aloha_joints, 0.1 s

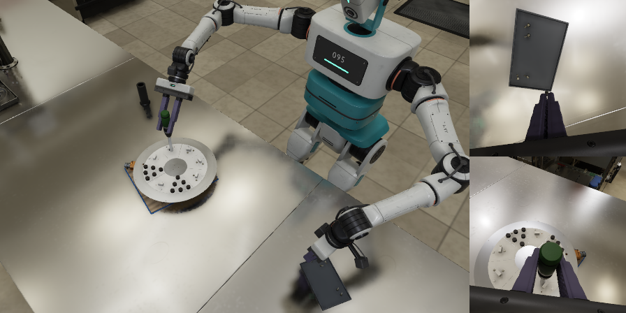R joints 90 59 -95 86 -87 39 -5, 661 -293 181, 62 35 -70, 49 -87 0, 30. L joints 78 52 -87 71 -84 72 107, 566 335 61, 10 -23 -97, 99 0 11, 2. Torso joints 331. Base. Camera 1029 515 1025, -43 -49 -76, -77 64 1
[1.363, 0.907, -1.510, 1.244, -1.470, 1.263, 1.860, 0.01, 1.562, 1.035, -1.662, 1.497, -1.513, 0.685, -0.080, 0.23, 0.331, 0.000, 0.000, 0.000]

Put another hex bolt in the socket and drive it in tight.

[1.344, 0.888, -1.483, 1.233, -1.435, 1.246, 1.696, 0.00, 1.553, 1.031, -1.664, 1.492, -1.512, 0.677, -0.084, 0.00, 0.331, 0.000, 0.000, 0.000]
